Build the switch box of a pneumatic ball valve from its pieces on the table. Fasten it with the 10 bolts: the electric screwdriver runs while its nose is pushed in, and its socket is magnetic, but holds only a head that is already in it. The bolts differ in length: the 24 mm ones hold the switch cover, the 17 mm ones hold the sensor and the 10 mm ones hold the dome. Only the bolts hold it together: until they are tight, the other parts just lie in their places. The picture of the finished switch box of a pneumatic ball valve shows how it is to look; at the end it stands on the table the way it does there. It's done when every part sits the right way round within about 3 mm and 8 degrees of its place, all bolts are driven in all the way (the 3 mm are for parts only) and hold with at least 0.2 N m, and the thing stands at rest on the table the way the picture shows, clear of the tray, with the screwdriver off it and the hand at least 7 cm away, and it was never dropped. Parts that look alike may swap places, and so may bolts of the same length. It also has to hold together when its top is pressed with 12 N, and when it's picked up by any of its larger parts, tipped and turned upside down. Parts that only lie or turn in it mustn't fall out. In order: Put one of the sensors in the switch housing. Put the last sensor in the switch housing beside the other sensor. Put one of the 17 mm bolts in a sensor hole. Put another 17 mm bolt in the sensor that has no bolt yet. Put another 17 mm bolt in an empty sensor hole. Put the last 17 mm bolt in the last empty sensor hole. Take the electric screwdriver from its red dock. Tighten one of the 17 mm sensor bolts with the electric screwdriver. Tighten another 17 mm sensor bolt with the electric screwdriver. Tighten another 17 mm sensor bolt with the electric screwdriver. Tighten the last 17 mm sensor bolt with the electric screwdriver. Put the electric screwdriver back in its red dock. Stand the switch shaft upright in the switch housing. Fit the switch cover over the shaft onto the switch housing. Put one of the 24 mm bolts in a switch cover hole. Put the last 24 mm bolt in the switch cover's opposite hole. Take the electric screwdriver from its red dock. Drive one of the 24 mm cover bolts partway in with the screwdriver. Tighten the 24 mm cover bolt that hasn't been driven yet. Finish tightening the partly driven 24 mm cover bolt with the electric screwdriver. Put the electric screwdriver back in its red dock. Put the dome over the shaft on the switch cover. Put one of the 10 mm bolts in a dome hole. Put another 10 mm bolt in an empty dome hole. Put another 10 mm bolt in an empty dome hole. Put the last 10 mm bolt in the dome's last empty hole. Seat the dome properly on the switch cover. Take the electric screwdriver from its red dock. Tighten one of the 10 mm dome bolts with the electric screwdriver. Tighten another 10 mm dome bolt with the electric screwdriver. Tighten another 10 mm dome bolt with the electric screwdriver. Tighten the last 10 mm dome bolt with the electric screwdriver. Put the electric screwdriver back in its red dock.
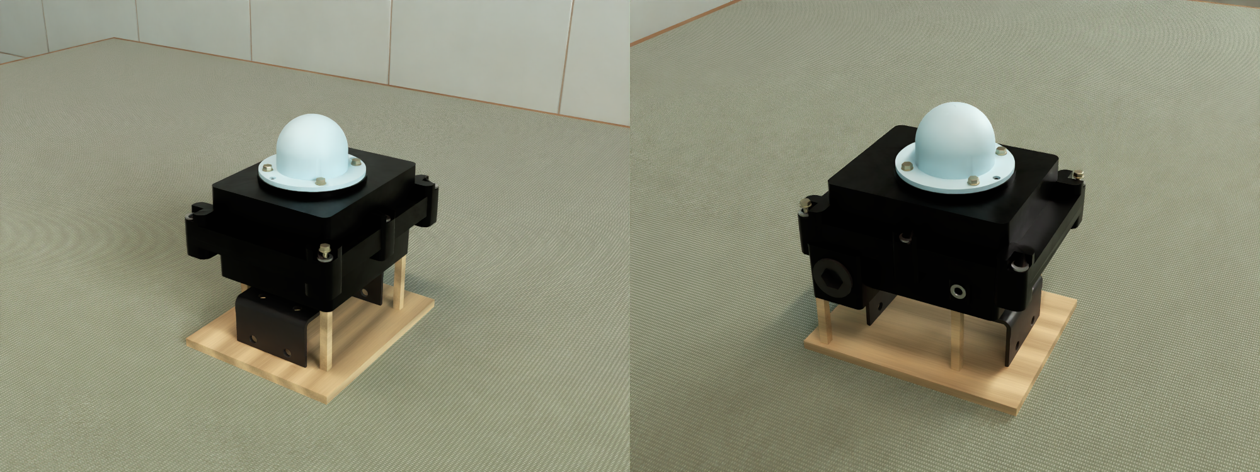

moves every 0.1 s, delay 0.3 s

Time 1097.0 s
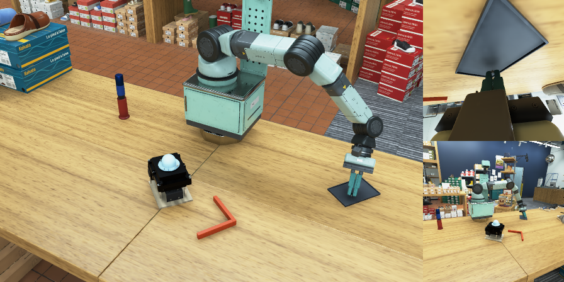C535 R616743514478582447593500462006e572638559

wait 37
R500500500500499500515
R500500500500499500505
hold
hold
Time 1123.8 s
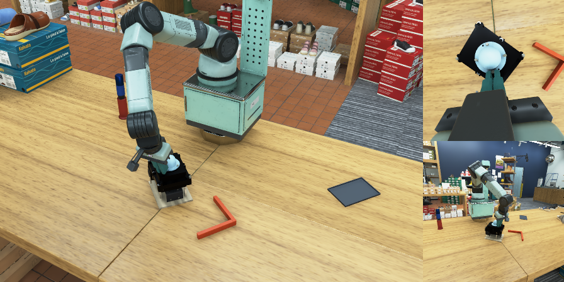C535 R461716514515593532591500459006e448613560

R500501501
R500502501
R500502500
hold
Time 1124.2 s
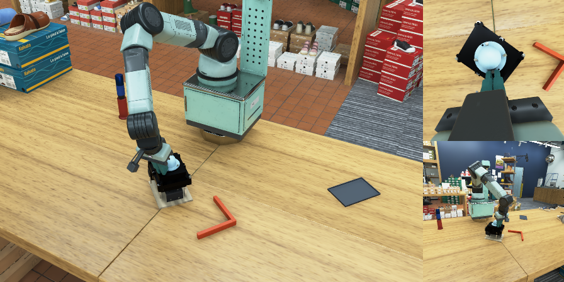C535 R461717514515593532591500459006e448613560

R500500500
hold
hold
hold
hold
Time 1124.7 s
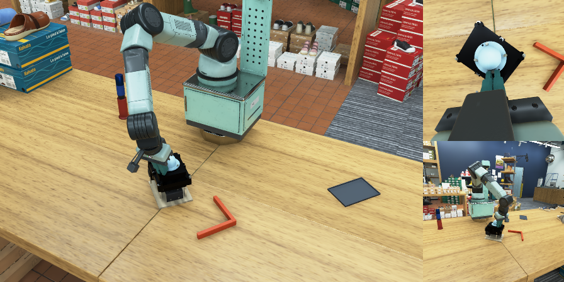C535 R461717514515593533591500459006e448613560

hold
hold
hold
hold
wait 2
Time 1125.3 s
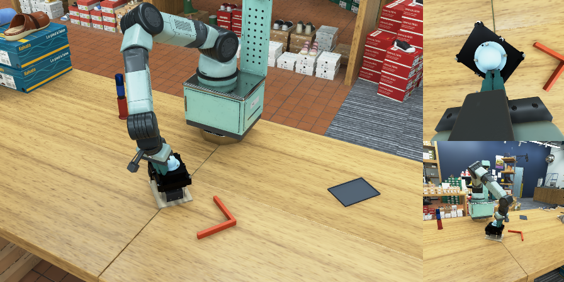C535 R461717514515593533591500459006e448613560

hold
hold
hold
hold
